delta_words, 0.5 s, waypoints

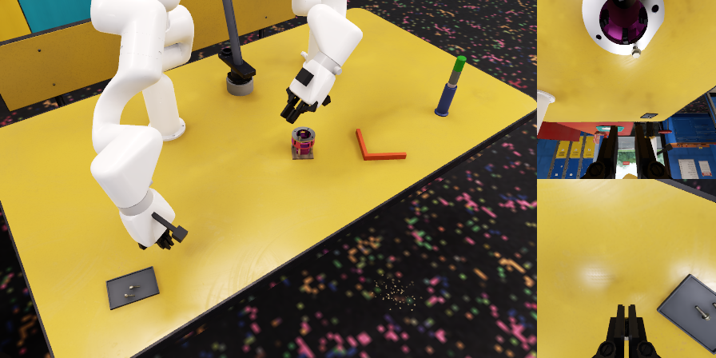R -244 828 583, 21 98 4, -51 14 -85, 4. L 69 733 951, -57 72 -40, 57 0 -82, 19. Camera 1674, 0 73 69, 100 -1 0

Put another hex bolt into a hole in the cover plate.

R right 75 up 18 away 96 tipaway 16 cw 31 tipright 4 close 4 L left 5 up 6 near 2 tipnear 1 tipleft 1
